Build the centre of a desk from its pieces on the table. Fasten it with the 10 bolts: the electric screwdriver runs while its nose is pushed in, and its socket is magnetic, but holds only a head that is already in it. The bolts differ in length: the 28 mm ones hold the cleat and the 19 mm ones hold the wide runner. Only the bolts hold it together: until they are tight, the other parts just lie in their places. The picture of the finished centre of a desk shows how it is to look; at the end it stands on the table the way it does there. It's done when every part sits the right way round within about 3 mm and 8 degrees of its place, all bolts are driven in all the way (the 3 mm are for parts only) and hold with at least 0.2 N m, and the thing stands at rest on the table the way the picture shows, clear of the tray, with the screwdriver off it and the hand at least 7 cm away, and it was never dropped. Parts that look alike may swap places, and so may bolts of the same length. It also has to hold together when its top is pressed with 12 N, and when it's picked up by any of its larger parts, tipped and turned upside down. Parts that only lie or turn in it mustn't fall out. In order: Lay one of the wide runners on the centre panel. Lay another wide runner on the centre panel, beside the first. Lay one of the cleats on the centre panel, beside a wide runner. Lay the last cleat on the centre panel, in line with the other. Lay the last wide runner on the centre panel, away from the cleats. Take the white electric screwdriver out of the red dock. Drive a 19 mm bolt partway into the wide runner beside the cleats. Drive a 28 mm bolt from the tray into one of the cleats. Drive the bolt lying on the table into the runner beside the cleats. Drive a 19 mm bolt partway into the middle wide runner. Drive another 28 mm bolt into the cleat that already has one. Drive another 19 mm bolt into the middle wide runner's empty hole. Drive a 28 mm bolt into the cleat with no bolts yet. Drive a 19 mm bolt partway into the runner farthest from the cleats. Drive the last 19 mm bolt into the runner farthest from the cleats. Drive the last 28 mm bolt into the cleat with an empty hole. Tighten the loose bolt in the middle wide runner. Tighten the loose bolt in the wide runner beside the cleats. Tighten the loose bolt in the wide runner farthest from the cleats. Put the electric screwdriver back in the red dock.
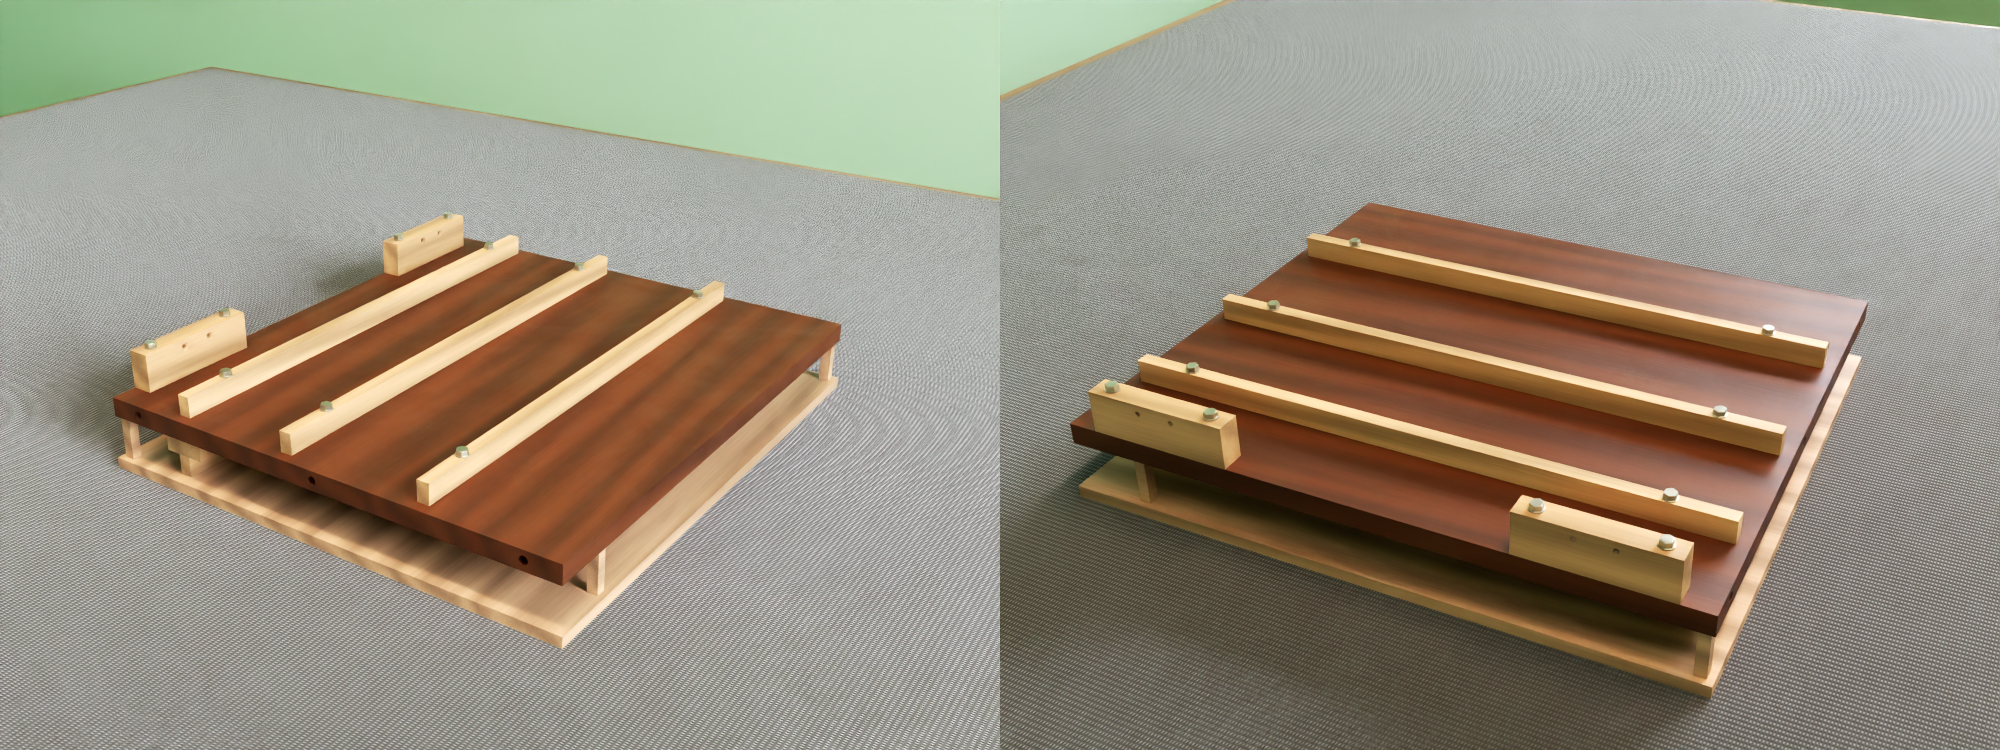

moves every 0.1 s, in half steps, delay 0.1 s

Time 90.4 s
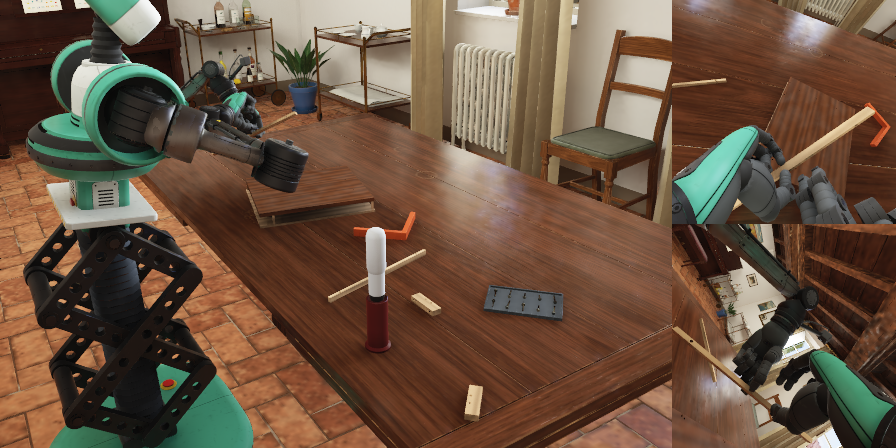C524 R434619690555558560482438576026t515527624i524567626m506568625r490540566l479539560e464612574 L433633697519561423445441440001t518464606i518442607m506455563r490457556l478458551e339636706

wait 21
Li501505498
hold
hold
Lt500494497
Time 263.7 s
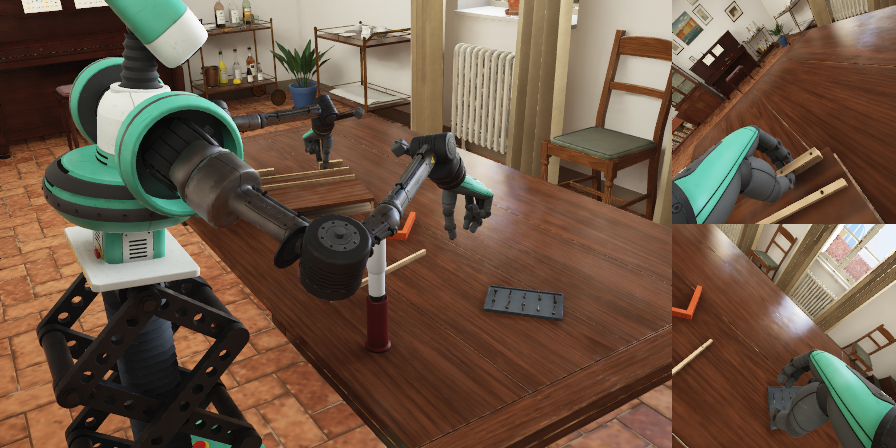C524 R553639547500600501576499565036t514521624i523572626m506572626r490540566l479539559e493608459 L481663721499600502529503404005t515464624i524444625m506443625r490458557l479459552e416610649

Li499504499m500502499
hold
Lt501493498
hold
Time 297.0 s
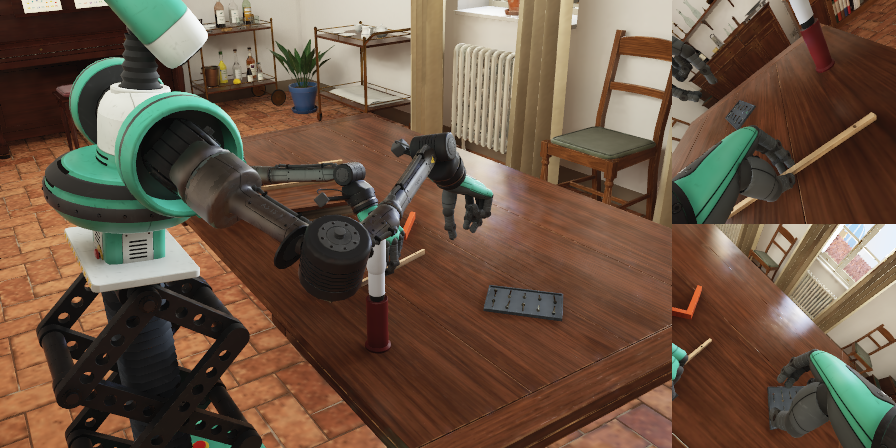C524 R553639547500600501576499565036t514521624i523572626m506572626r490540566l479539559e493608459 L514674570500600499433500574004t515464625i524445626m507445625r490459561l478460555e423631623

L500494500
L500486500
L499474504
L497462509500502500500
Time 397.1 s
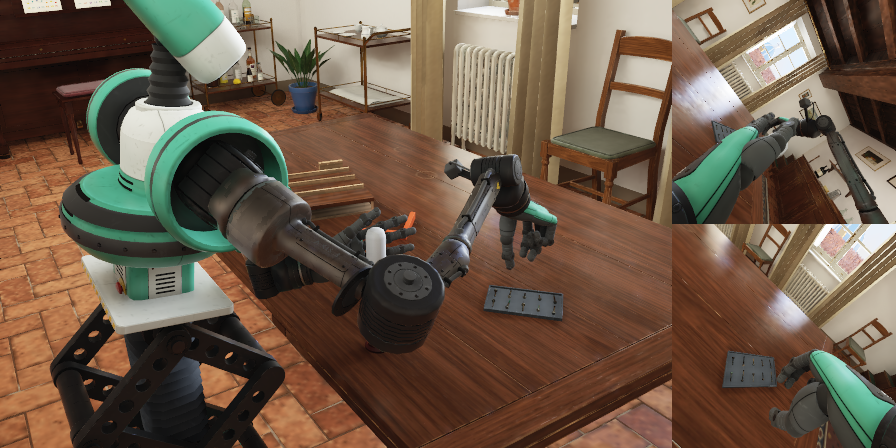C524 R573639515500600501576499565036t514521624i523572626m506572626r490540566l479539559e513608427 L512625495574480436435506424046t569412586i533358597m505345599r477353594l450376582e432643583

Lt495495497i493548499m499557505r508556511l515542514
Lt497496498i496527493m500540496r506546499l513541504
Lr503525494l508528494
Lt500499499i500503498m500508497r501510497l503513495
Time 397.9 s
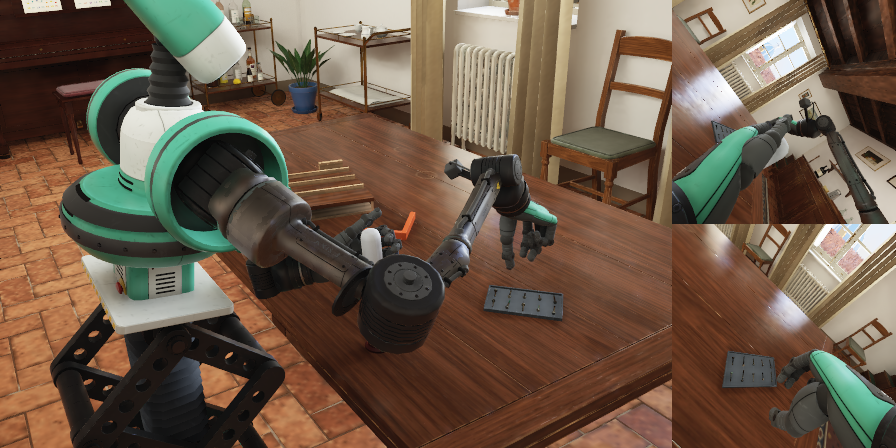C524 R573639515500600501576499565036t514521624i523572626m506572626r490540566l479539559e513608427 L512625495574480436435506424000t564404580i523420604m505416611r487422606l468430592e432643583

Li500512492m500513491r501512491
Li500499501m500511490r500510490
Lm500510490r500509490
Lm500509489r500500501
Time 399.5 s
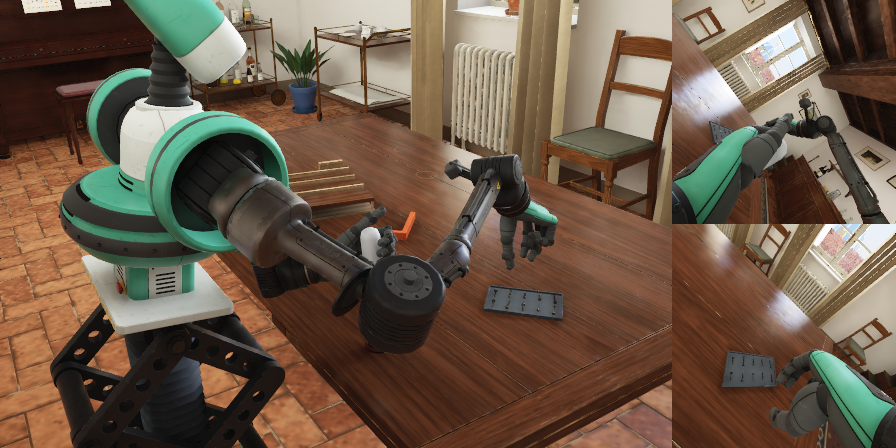C524 R573639515500600501576499565036t514521624i523572626m506572626r490540566l479539559e513608427 L514624495574480436435506424000t566405579i523440593m505445591r488447588l469441585e433642583

Li500503496m500503496r500502497l501502499
L502498501i500503496m500503496r500502497l501502499
Li500503496m500502496r500502497
L500498500i500503496m500502496r500502497l500502499
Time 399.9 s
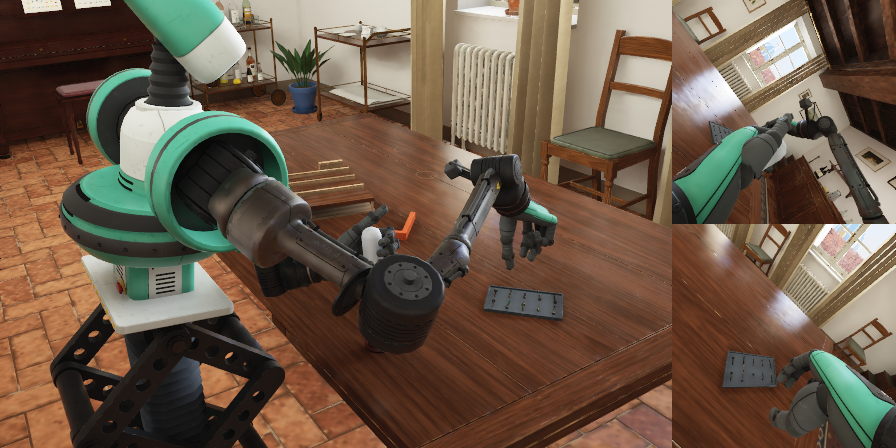C524 R573639515500600501576499565036t514521624i523572626m506572626r490540566l479539559e513608427 L515624495574480436435506424000t566405579i522442592m505448589r488450586l470443584e433642583

Li500503496m500502496r500502497
Li500503496m500502496r500502496l500502499
Lm500502495l500502499
Li500503496m500502495r500502496
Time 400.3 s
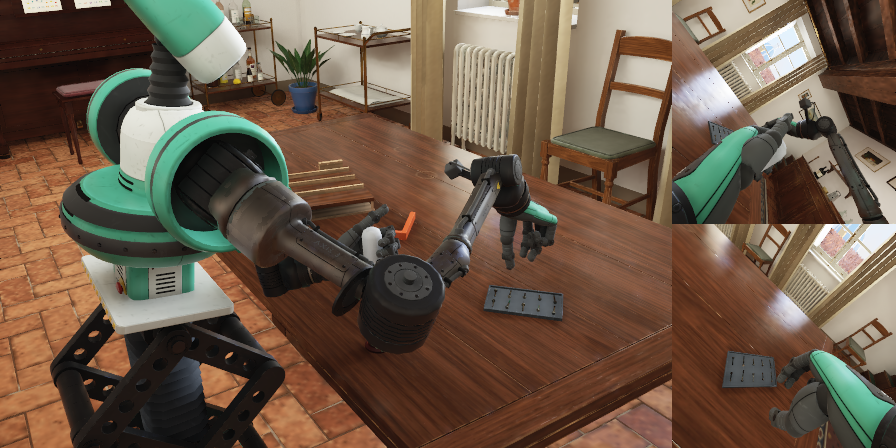C524 R574639515500600501576499565036t514521624i523572626m506572626r490540566l479539559e513608427 L516624495574479436435506424000t566405579i522444591m505450588r488452584l470445583e434642583

L498494499m500502495l501502499
L498486499i499503496m500502495r500502496
L497478501m500502495l500502498
L498472499i499503496m500502495r500502496
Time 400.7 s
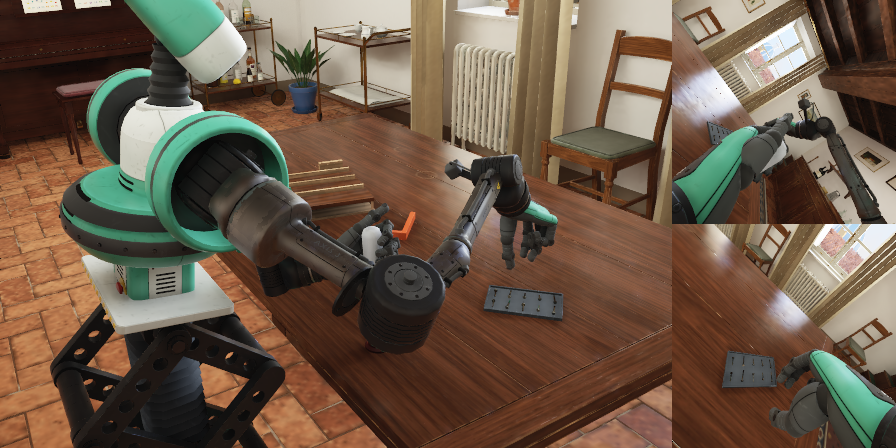C524 R574639515500600501576500565036t514521624i523572626m506572626r490540566l479539559e513608427 L516623495574479436435506424000t566405579i523446591m505453586r488455583l471447583e434642583

L500468500
L500466500i500503495m500502495l501501498
L499466502r500501496e510492501
L497464501i500503495m500502495r500501496l500501498
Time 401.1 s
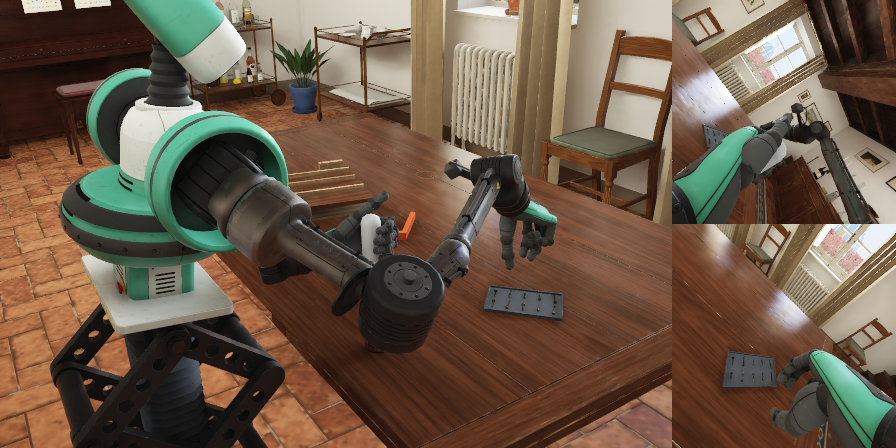C524 R573639515500600501576499565036t514521624i523572626m506572626r490540566l479539559e513608427 L516616495574480436435506424000t566404579i522448590m505455585r489457581l471448581e435641583

L498462499m500502495r500501496
L499458497m500501494r500501496l500501498
L500450500i500503495m500501494r500501496
L499448502m500501494r500501496l500501498e518490496
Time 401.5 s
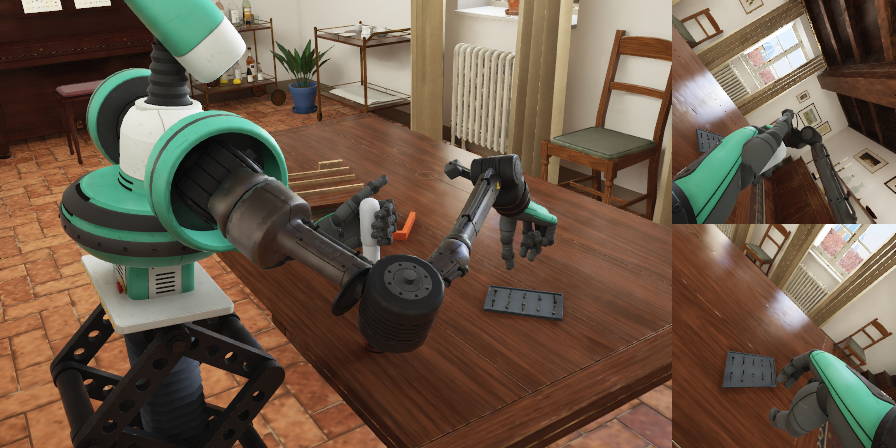C524 R573639515500600501576499565036t514521624i523572626m506572626r490540566l479539559e513608427 L515609495574480436435506424000t566404579i522449590m505456584r489458580l471449580e437640583

L497456501m500501494r500501496
L498474499i500502494m500501494r500501496l500501498
L500490500i500502494m500501494r500501496
Lm500501494l500501498
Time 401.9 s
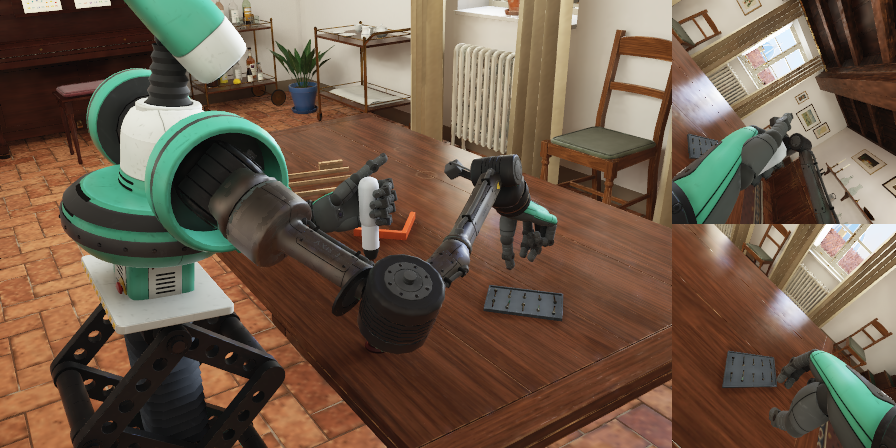C524 R573639515500600501576499565036t514521624i523572626m506572626r490540566l479539559e513608427 L515601495574480436435506424000t566404579i522451589m505457583r489459579l471450579e439639582

Li500502494m500501494r500501496
Ll500501498
L498498499501500503500i500502494m500501494r500501496
hold
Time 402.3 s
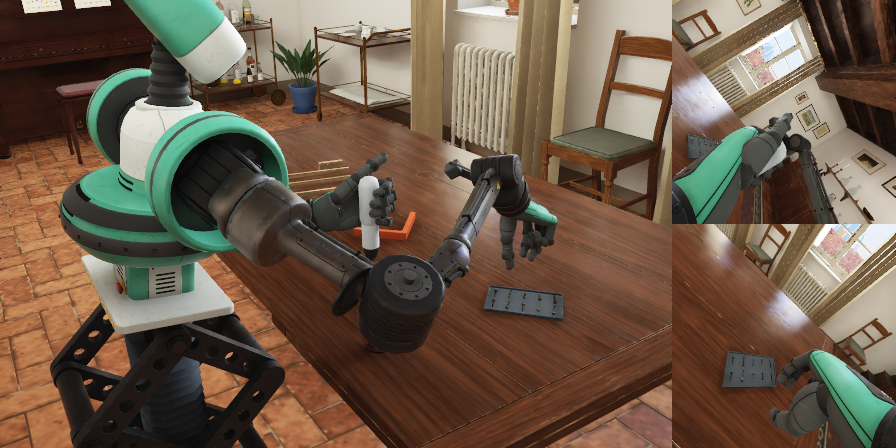C524 R573639515500600501576499565036t514521624i523572626m506572626r490540566l479539559e513608427 L515601496574479436435506424000t566404579i522451589m505458583r489460579l470451579e439639582

Li500502494r500501495l501501498
Lm500501494
L497500501i500502494
Li500502494m500501494r500501495
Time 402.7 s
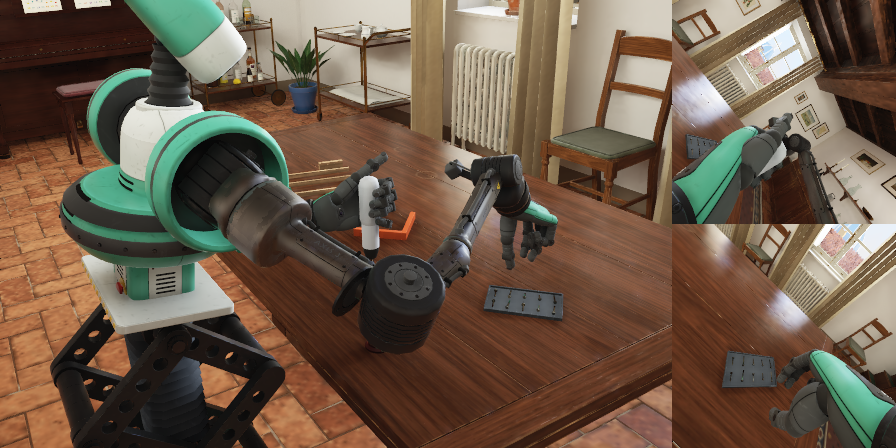C524 R574639515500600501576499565036t514521624i523572626m506572626r490540566l479539559e513608427 L515601495574479436435506424000t566404578i522452588m505459582r489461578l471452579e439639582

Lm500501493
Li500502494
Ll500501498
Li500502494
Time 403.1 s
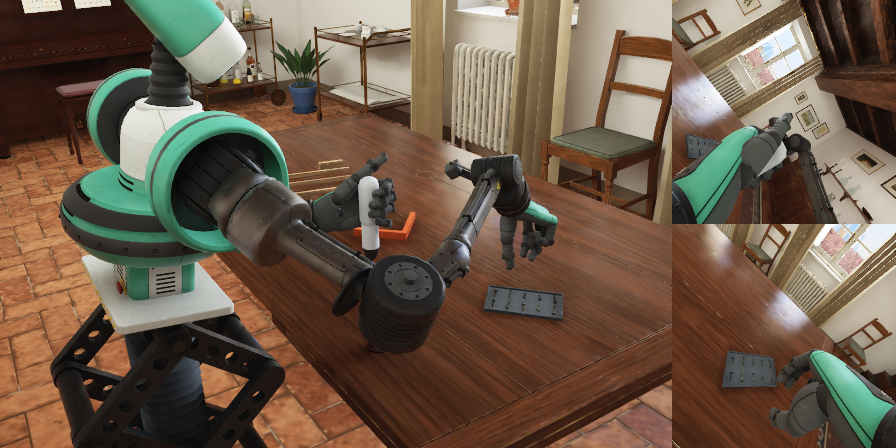C524 R574639515500600501576500565036t514521624i523572626m506572626r490540566l479539559e513608427 L516601495574479436435506424000t566404578i521453588m505460582r489462577l471452579e439639582

hold
Li500502494l500501498
Lr500501495
hold
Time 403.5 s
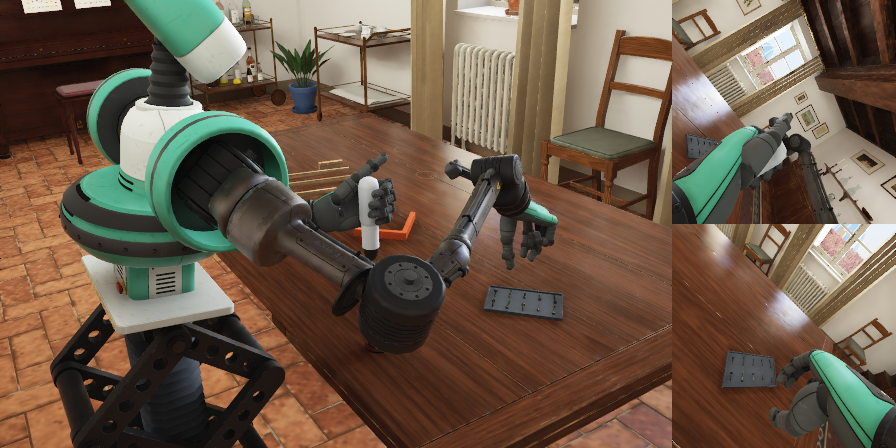C524 R574639515500600501576499565036t514521624i523572626m506572626r490540566l479539559e513608427 L516601495574479436435506424000t566404578i521454588m505460582r489462577l471453578e439639582

Li500502493m500500493l500501498
hold
Lm500500493
Lr500500495l500501498
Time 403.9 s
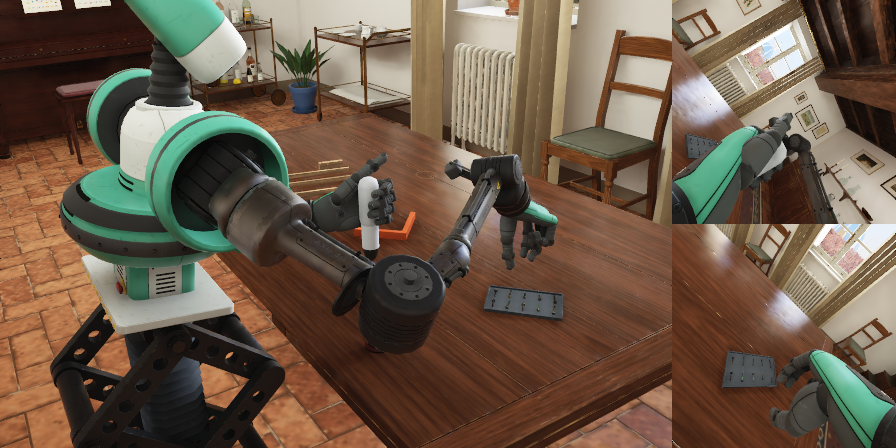C524 R574639515500600501576499565036t514521624i523572626m506572626r490540566l479539559e513608427 L516601495574479436435506424000t566404578i521455588m505461581r489463576l471453578e439639582

Lm500500493
hold
hold
Li500502493m500500493r500500495
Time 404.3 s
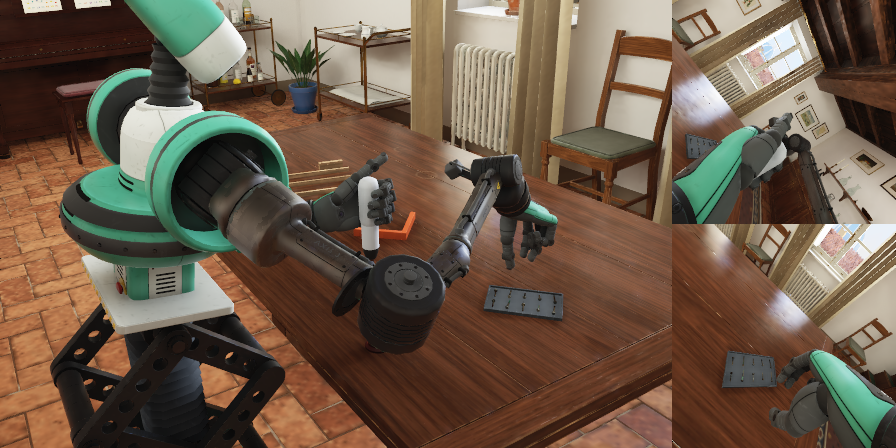C524 R574639515500600501576499565036t514521624i523572626m506572626r490540566l479539559e513608427 L516601495573479436435506424000t566404578i521455587m505461581r489463576l471454578e439639582

hold
hold
Lr500500495l500501498
hold
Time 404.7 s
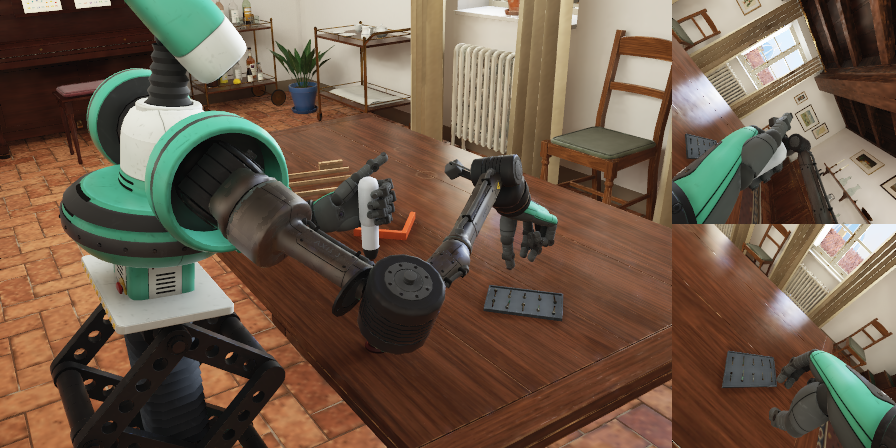C524 R574639515500600501576499565036t514521624i523572626m506572626r490540566l479539559e513608427 L516601495573479436435506424000t566404578i521456587m505462581r489464576l471454578e439639582

hold
Lm500500493
Lr500500495
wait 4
Lr500500495
hold
hold
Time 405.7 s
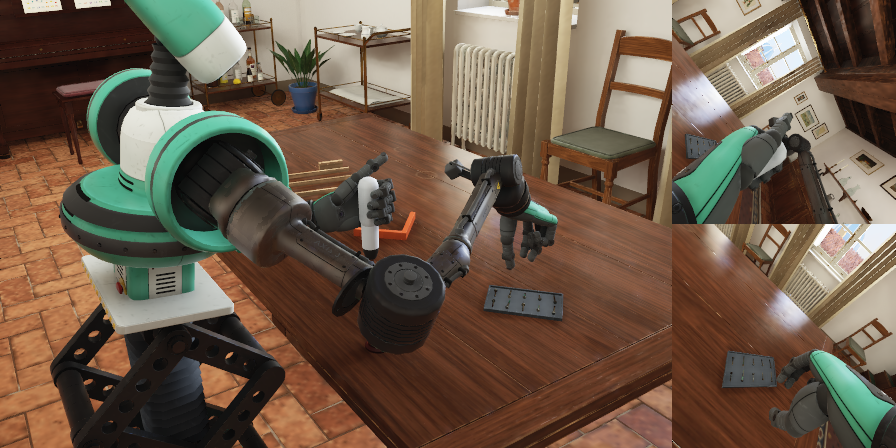C524 R574639515500600501576499565036t514521624i523572626m506572626r490540566l479539559e513608427 L516601495573479436435506424000t566404578i521456587m505462580r489464576l471455578e439639582

Ll500501498
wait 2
Ll500501497
Lm500500493
hold
Lr500500495
Li500502493
hold
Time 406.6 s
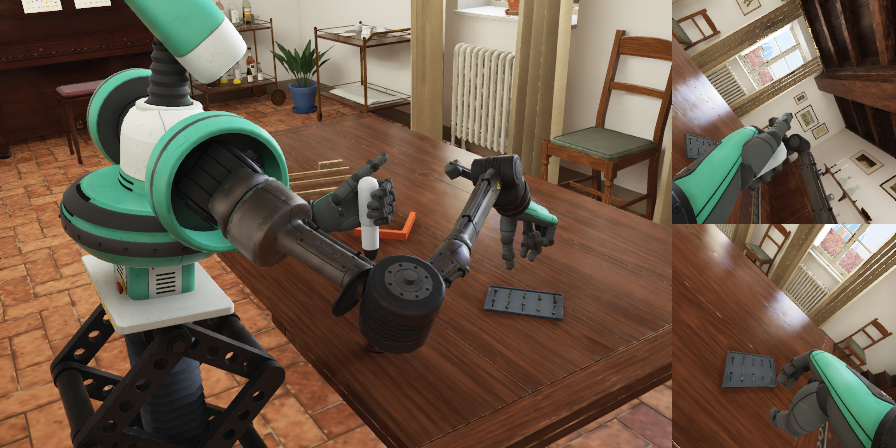C524 R574639515500600501576500565036t514521624i523572626m506572626r490540566l479539559e513608427 L516601495573478436435506424000t566404578i521456587m505463580r489464575l472455577e439639582

Lm500500493
Lr500500495
hold
Lm500500492
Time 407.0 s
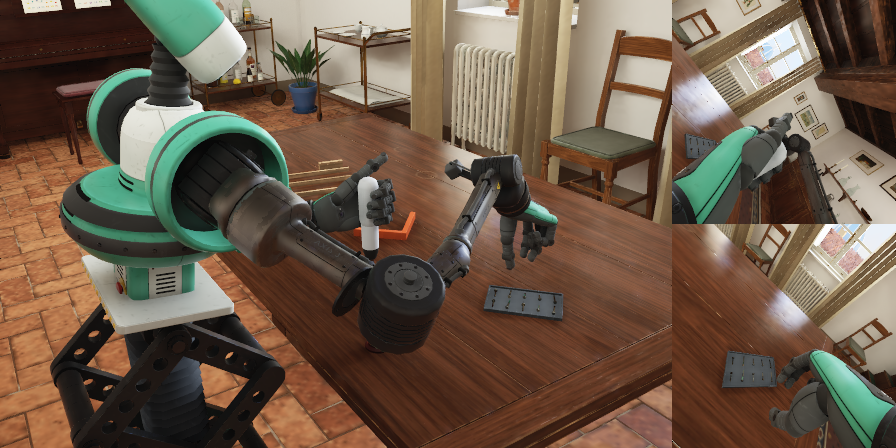C524 R574639515500600501576499565036t514521624i523572626m506572626r490540566l479539559e513608427 L516601495573478436435506424000t566404578i521457587m505463580r489465575l472455577e439639582

hold
Lr500500495
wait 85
L497496501
L496492501502504505500
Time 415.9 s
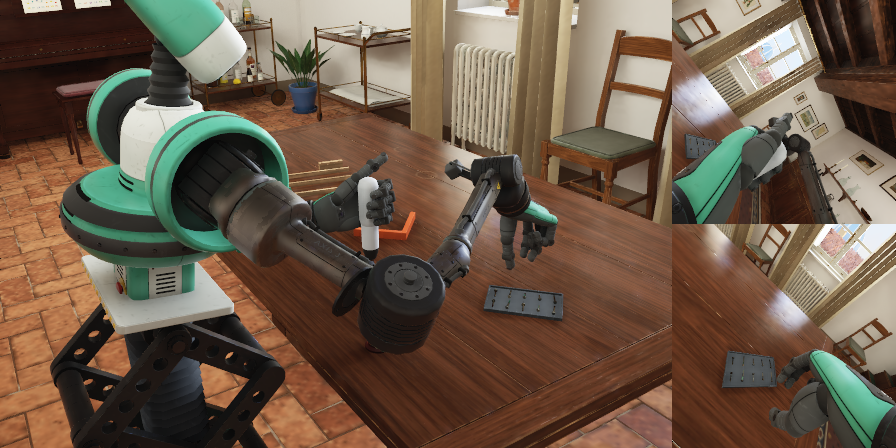C524 R574639515500600501576500565036t514521624i523572626m506572626r490540566l479539559e513608427 L516601495573478436435506424000t566404578i521457587m505463579r489465575l472456577e439639582

L494486498502510505500r500500495
L494476498502518505500i500501493
L494470498501526504500l500501498
L497468501501530503500r500500495e508466550
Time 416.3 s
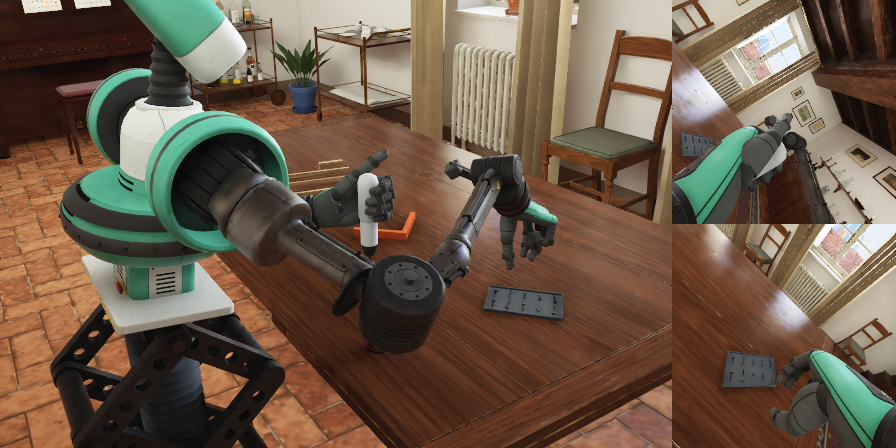C524 R573639515500600501576499565036t514521624i523572626m506572626r490540566l479539559e513608427 L515598495569479430430506429000t566404578i521457587m505464579r489466574l472456577e440638585

L506468508501530503500l500501498
L519470519501524503500l500501497
L530478534502514501500r500500495
L537484551i501501493
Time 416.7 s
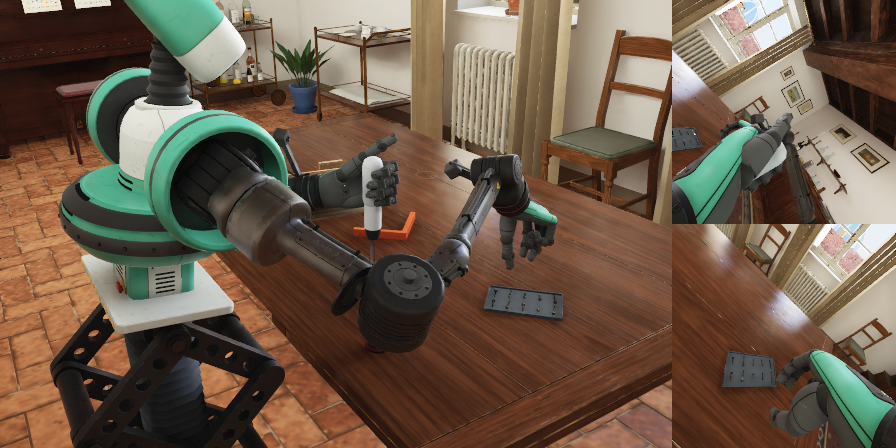C524 R573639515500600501576499565036t514521624i523572626m506572626r490540566l479539559e513608427 L516592496554480418417505445000t566404578i521457586m505464579r489466574l472457576e441631595

L534492565500496500500
L519498577500488500500m500499492r500500494
L501502587501482498500i500501492e457494544
L485502595501476498500
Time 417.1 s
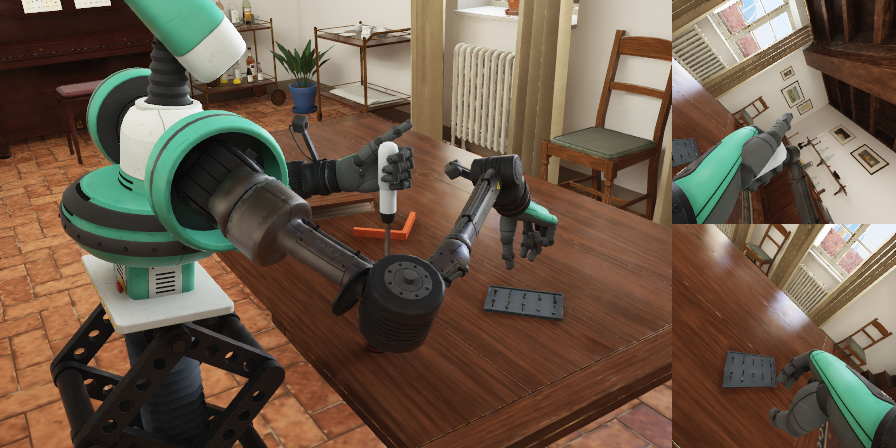C524 R574639515500600501576500565036t514521624i523572626m506572626r490540566l479539559e513608427 L522590509555479419418505443000t566404578i522458586m505464579r489466574l472457576e437627603

L478504598499474497500m500499492l500501497
L477500600499474497500
L479500601499474497500
L478502603499474497500i500501492m500499492e432486537
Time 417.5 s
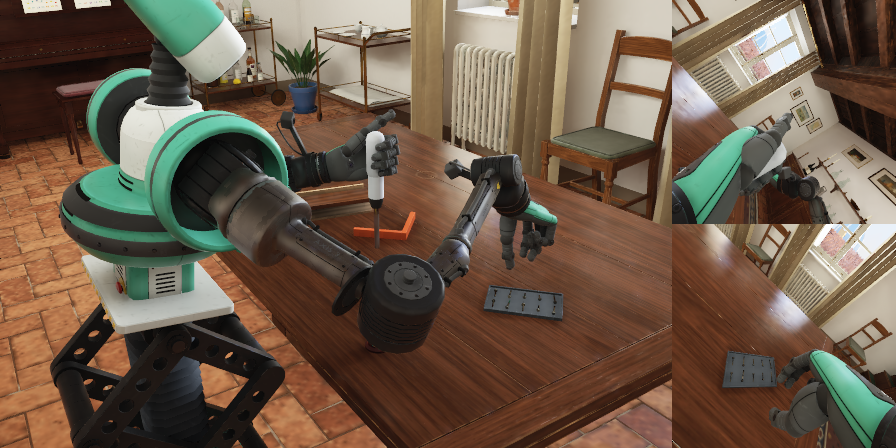C524 R573639515500600501576499565036t514521624i523572626m506572626r490540566l479539559e513608427 L519591530568478430429506430000t566404578i521458586m505465578r489467573l472458576e424627612

L478506603499474497500
L481504601499472497500
L483502600499472497500
L484506598499474497500e443474522
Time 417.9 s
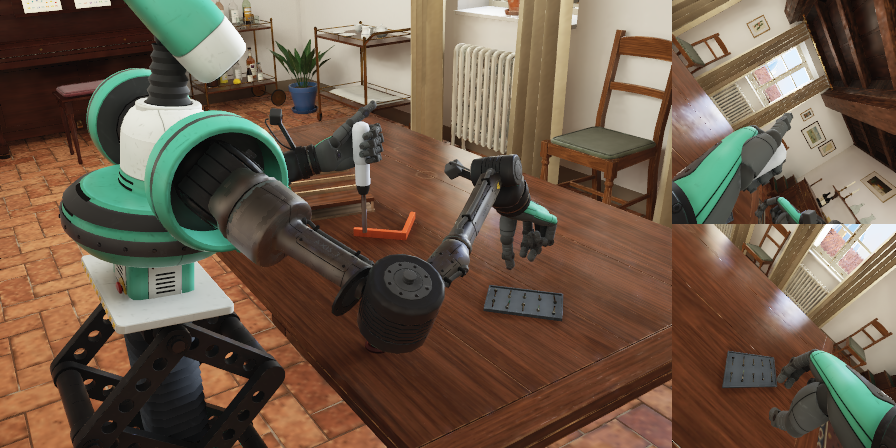C524 R573639515500600501576499565036t514521624i523572626m506572626r490540566l479539559e513608427 L515592552579476444444507418000t566404578i521459586m505465578r489467573l472458576e409623619

L484510598499474497500
L482510604499474497500
L479508605499474497500
L478502603499472497500e456464516
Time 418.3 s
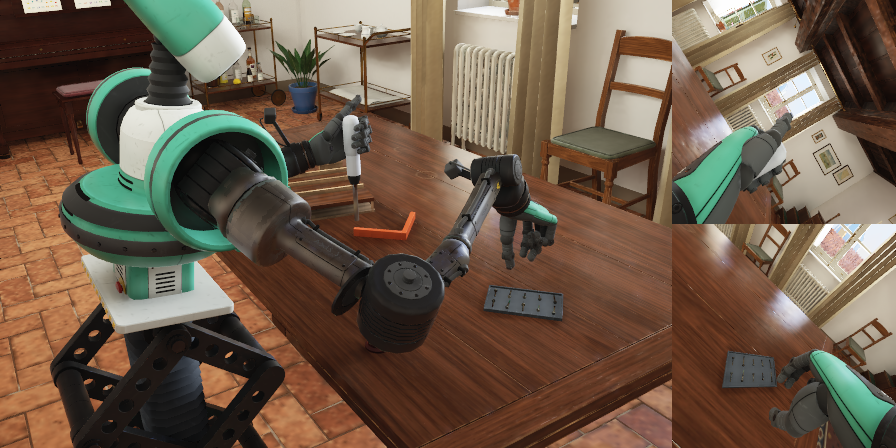C524 R573639515500600501576499565036t514521624i523572626m506572626r490540566l479539559e513608427 L512594574588474460460507409000t566404578i521459586m505465578r489467573l472458576e397618623

L480500599498472499500
L478500596499474502500
L477502596499474502500
L474500597499474502500
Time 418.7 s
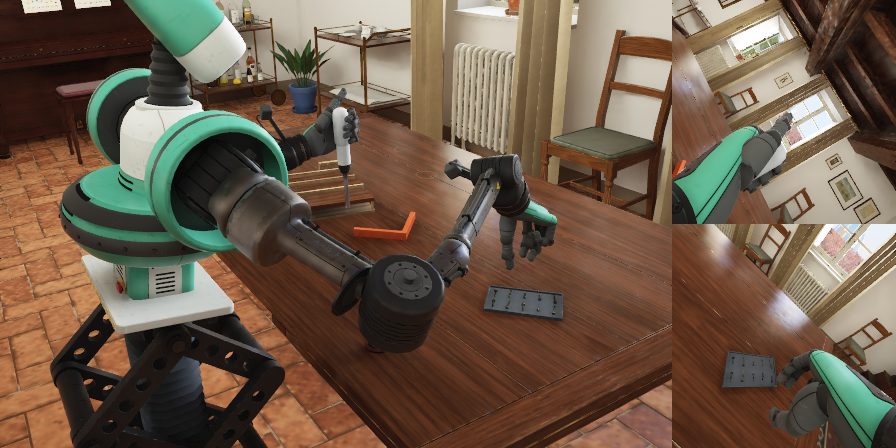C524 R573639515500600501576499565036t514521624i523572626m506572626r490540566l479539559e513608427 L507594596594473477478506403000t566404578i521459586m505465578r489467573l472458576e387610626

L473496601499474502500
L473496599499476504500
L472494596499476504500
L472492596501474504500
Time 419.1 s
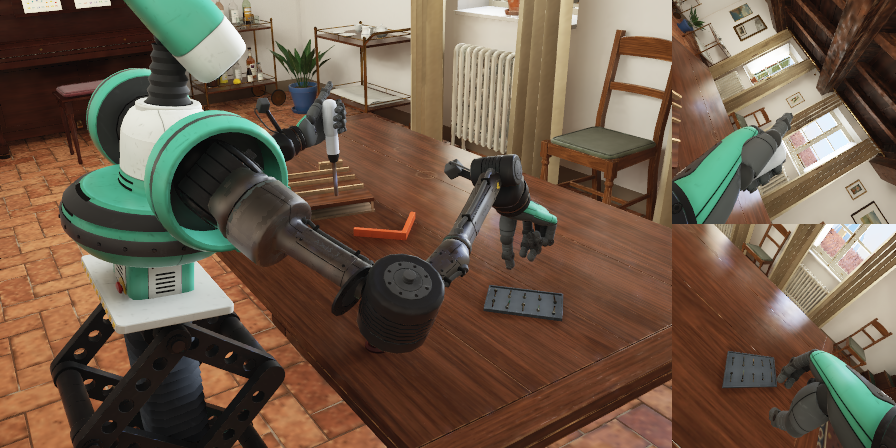C524 R573639515500600501576499565036t514521624i523572626m506572626r490540566l479539559e513608427 L502594618596474494496506400000t566404578i521459586m505465578r489467573l472458576e379601627

L472490596501474504500
L470492596499474502500
L470496596499476502500
L474496597499476504500
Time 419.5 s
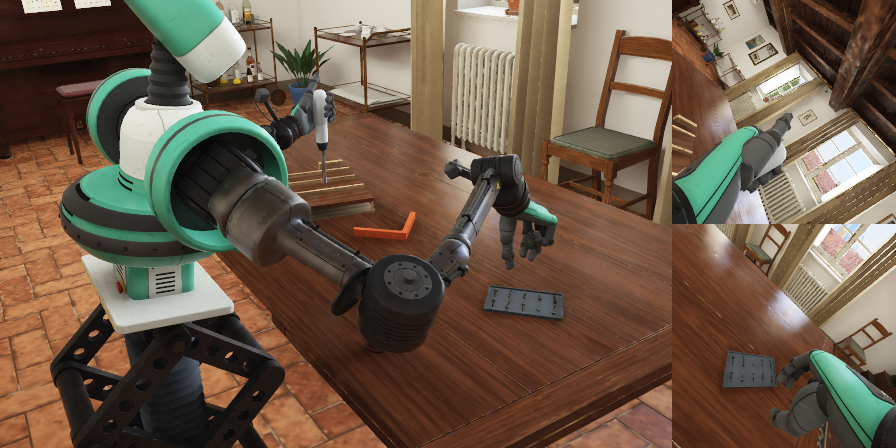C524 R573639515500600501576499565036t514521624i523572626m506572626r490540566l479539559e513608427 L496593639596476512514505401000t566404578i521459586m505465578r489467573l472458576e374594628

L475498599499474504500
L474498597499474504500
L472500596499474504500
L472496596499474504500
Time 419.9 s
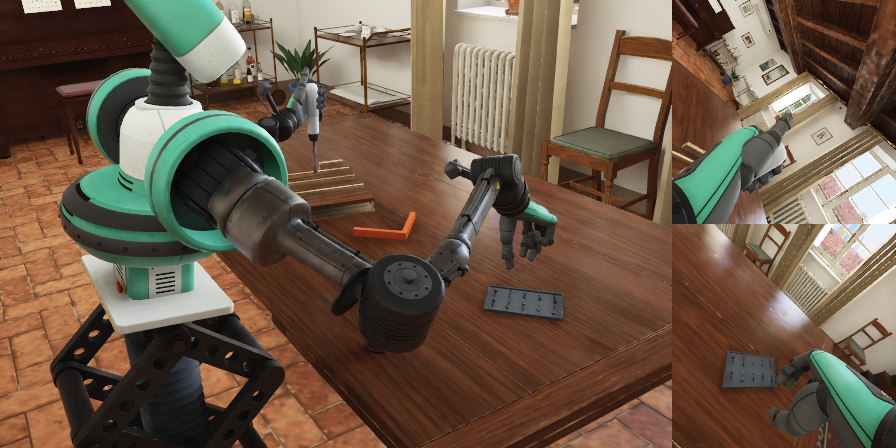C524 R573639515500600501576499565036t514521624i523572626m506572626r490540566l479539559e513608427 L490593661593478529531505405000t566404578i521459586m505465578r489467573l472458575e373591627

L472494592499476504500
L474492584499478504500
L479494571499480504500
L486496550499486502500e509500503
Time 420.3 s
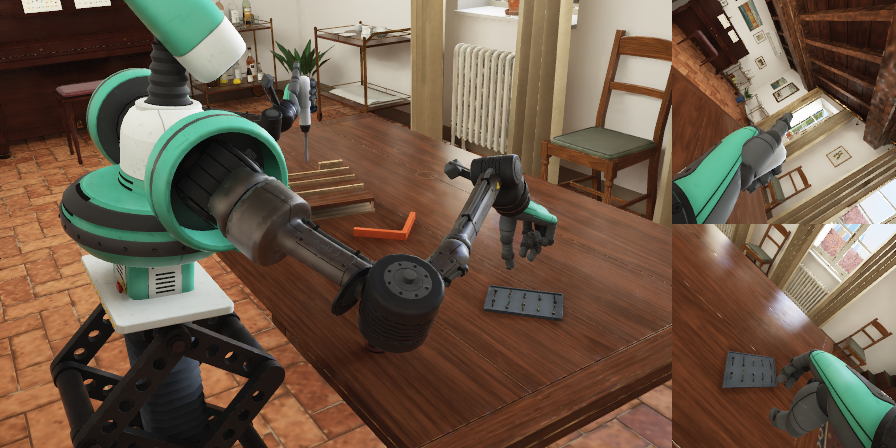C524 R573639515500600501576499565036t514521624i523572626m506572626r490540566l479539559e513608427 L484593681587479544546506412000t566404578i521459586m505465577r489467573l472458575e373591628

L491498531499492502500
L495496515
hold
hold
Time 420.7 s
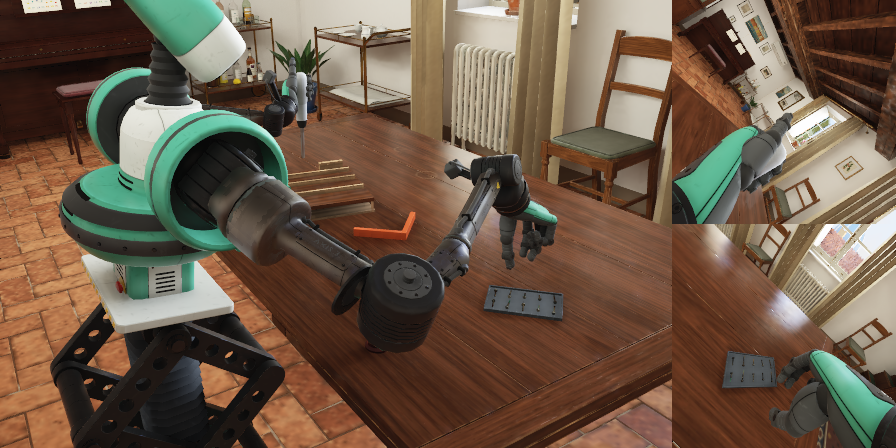C524 R573639515500600501576499565036t514521624i523572626m506572626r490540566l479539559e513608427 L481593690584480550552506415000t566404578i521459586m505465577r489467573l472458575e375591628

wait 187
Rt500499500i500502500m500500499
Rt500492501i499510501m499490493
Rt500480501i496522501m499477478
Rt501472500i494527499m500474460
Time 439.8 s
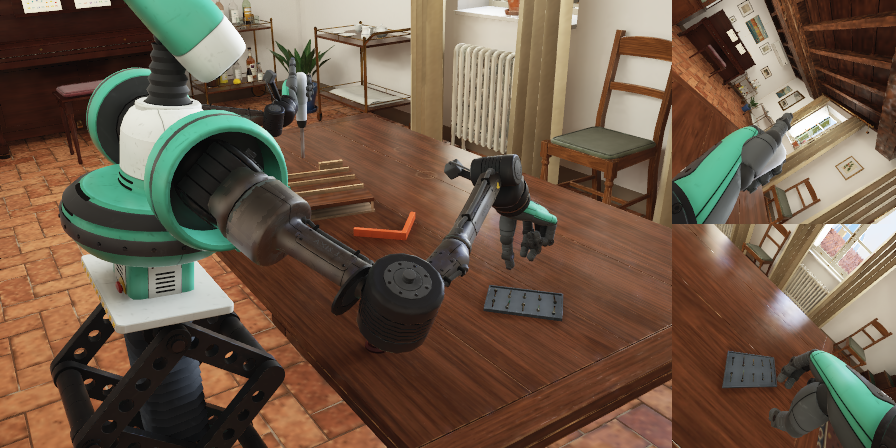C524 R573639515500600501576500565038t514519625i523576626m506569623r490540566l479539559e513608427 L481593690584480550552506415000t566404578i521459586m505465577r489467573l472458575e375591628

Rt501475498i494522497m501483462
Ri496511497m501495477
Rm501500489
hold
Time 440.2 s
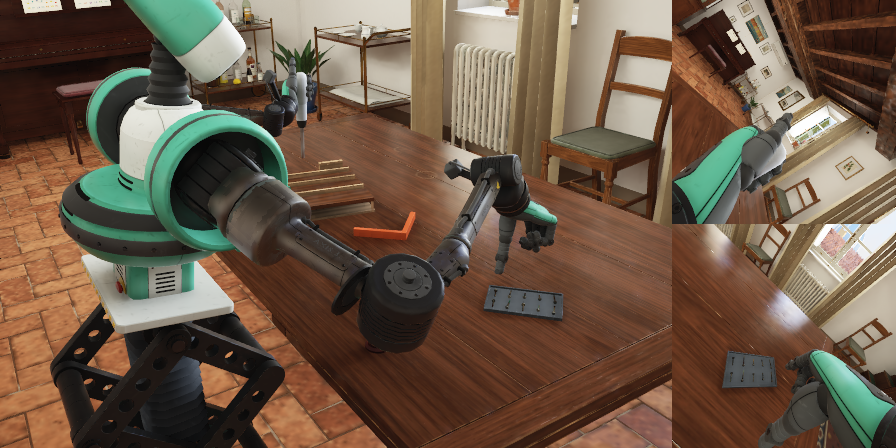C524 R573639515500600501576499565069t515490624i516604624m506543580r490540566l479539559e513608427 L481593690584480550552506415000t566404578i521459586m505465577r489467573l472458575e375591628

hold
Rm500500499
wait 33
Rt500506501i500499500
R502502501t500512502i500493502
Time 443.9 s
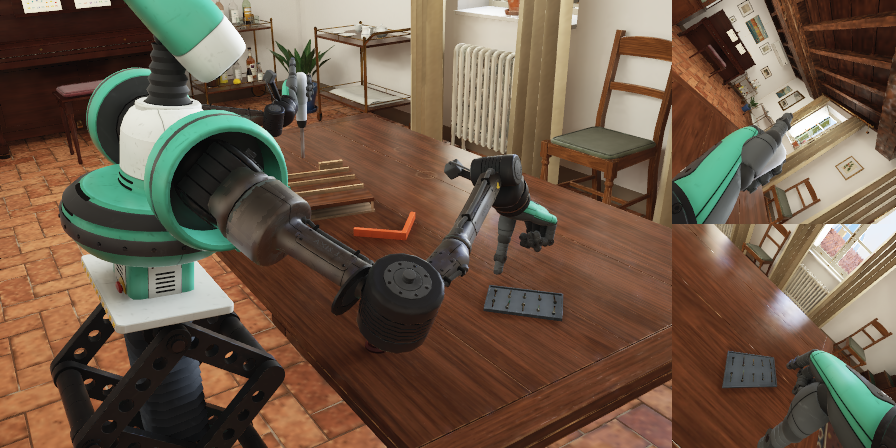C524 R573639515500600501576500565071t515488623i516605624m506543575r490540566l479539559e513608427 L481593690584480550552506415000t566404578i521459586m505465577r489467573l472458575e375591628

R503504503500502500500t500514500i500489501
R504508506500506500500t499513495i499485498
R505514510501508498500t500511489i500488494
R508518513501508498500t501512484i500489487
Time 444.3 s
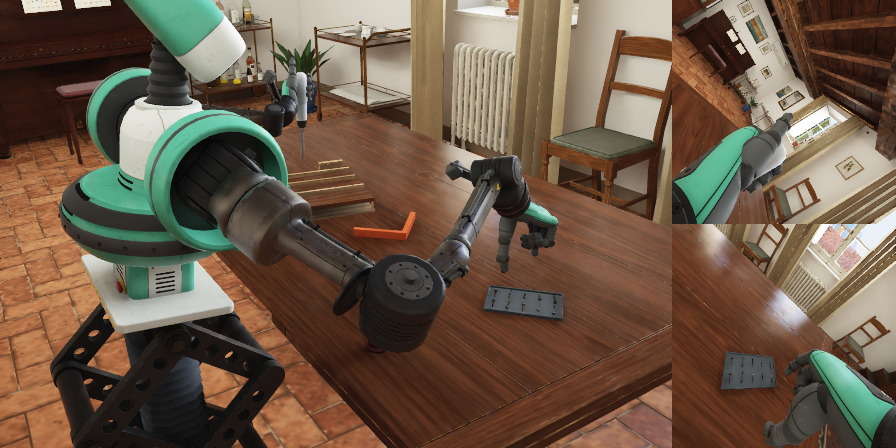C524 R574641516500600501578499563046t515506621i515589624m506543575r490540566l479539559e513608428 L481593690584480550552506415000t566404578i521459586m505465577r489467573l472458575e375591628

R509520516501510498500t501510487i501489485
R512520515501510498500t501512492i501490489
R512522515501510498500t501510497i501490495
R512520515501510498500t501511499i501491499
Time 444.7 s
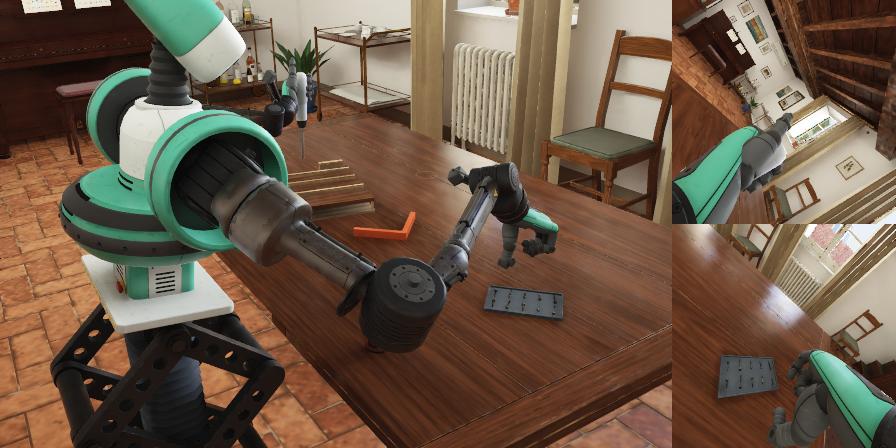C524 R577645519501600501582498558024t517520606i516575608m506543575r490540566l479539559e514611432 L481593690584480550552506415000t566404578i521459586m505465577r489467573l472458575e375591628

R513520517501512498500i502488500
R515522518501512498500i501489500
R515524516500510500500t500503500i500495500
R516524514501510498500t500505500i500497500
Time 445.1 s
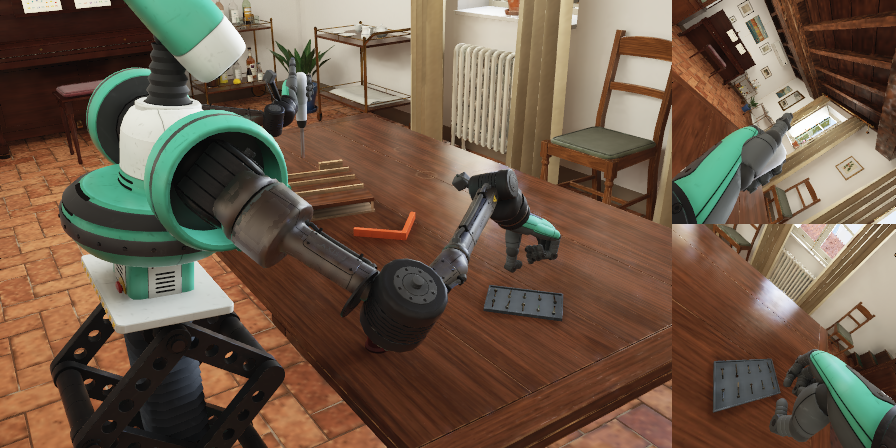C524 R580651524502600501587498550008t517530606i518561608m506543574r490540566l479539559e515615438 L481593690584480550552506415000t566404578i521459586m505465577r489467573l472458575e375591628

R517526517501514498500t500499499i501495498m500500499
R523538525501520498500t501507496i503487494m500500497r500500498l500500498
R529548538501524496500t502516491i504481488m500500497r500500497
R533560546501526496500t503519491i503484490m500500497r500500497l500500497
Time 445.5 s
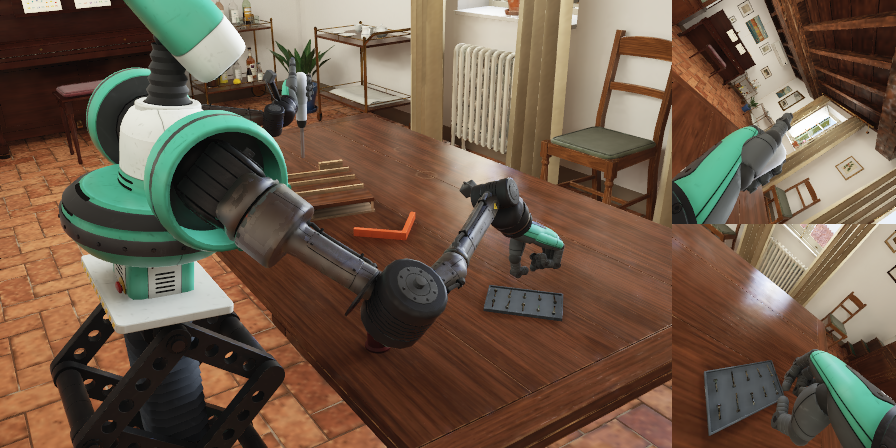C524 R584657528502600501592497540000t518535604i520552604m506543572r490540565l479539558e516618444 L481592690584480550552506415000t566404578i521459586m505465577r489467573l472458575e375591628

R533566546501528496500t499495504i498510506m500500502r500500502l500500502
R526562535499522496500t499496504i498509505m500500502r500500502l500500502
R516552521499516496500m500500502r500500502
R506536508m500500501r500500501l500500501
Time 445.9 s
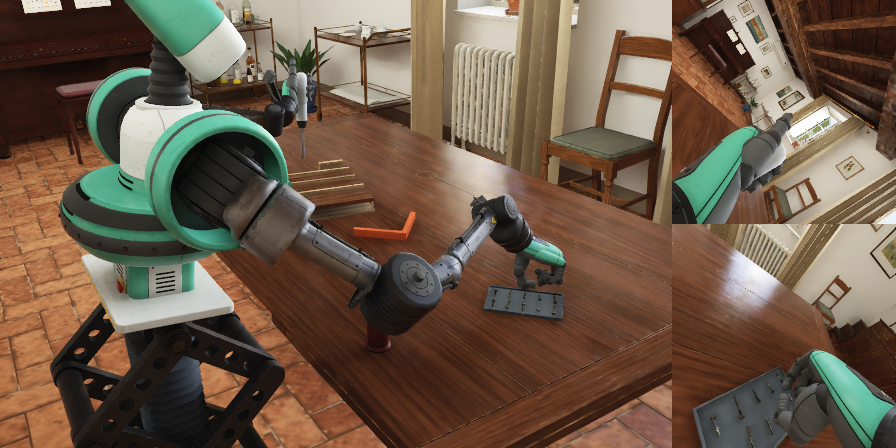C524 R590670537504600501597495524000t517535606i519557608m506543573r490540565l479539559e516623458 L481593690584480550552506415000t566404578i521459586m505465577r489467573l472458575e375591628

R501522503
R499510502 L499498497
R500504500
hold
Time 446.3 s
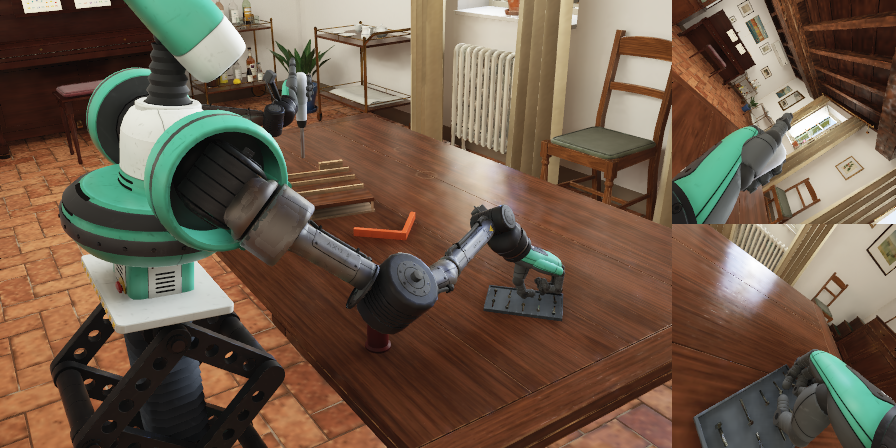C524 R591675538505600501597495522001t517535607i518559608m507543574r490540566l479539560e515625462 L481593689584480550552506415000t566404578i521459586m505465577r489467573l472458575e375591628

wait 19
R502500501
R503500503
R504502506
R506504506
